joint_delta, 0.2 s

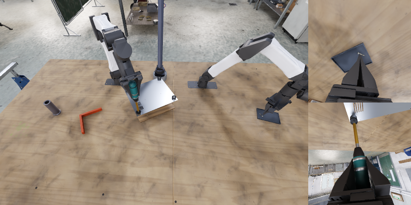R joints 33 -3 90 50 91 1, 382 -92 233, 58 36 -73, -53 85 1, 33. L joints -57 32 84 65 90 70, 305 607 34, 0 0 -100, -80 -60 0, 0. Camera 806 51 719, -62 -8 -78, -8 100 -4

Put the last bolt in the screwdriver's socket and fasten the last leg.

R500500500500500500490 L499487514500500574522
